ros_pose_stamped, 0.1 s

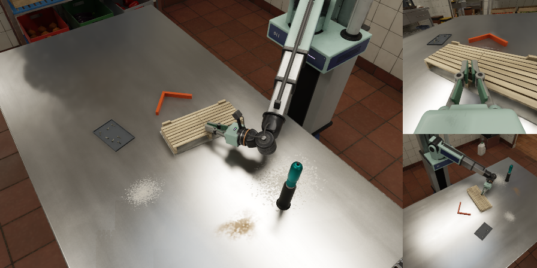R 682 142 61, 40 -90 -16, -92 -40 -5, 6. Base. Camera 1203 821 987, -38 -54 -75, -82 58 0
pose: {position: {x: 0.6823, y: 0.1422, z: 0.0609}, orientation: {x: 0.629, y: -0.432, z: 0.551, w: 0.338}}
gripper: {position: 0.0061}
base: {forward: 0.0000, left: 0.0000, turn_left: 0.000}

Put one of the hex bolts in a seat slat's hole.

pose: {position: {x: 0.6817, y: 0.1414, z: 0.0580}, orientation: {x: 0.629, y: -0.432, z: 0.551, w: 0.338}}
gripper: {position: 0.0000}
